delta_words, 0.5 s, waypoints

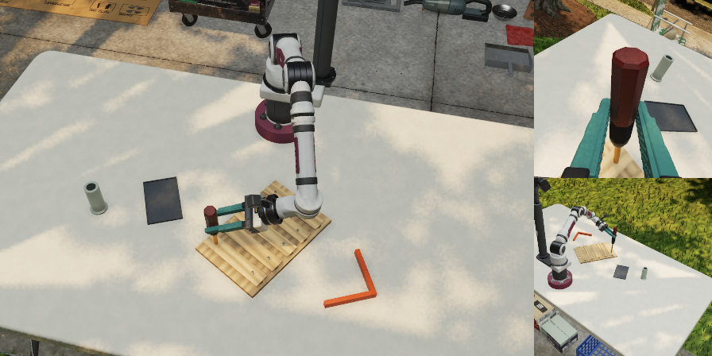R -124 1073 743, -91 42 7, -3 -24 97, 28. Camera 1241, 1 77 63, 100 -1 0

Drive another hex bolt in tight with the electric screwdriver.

R right 2 down 5 near 30 tipaway 11 ccw 1 close 28
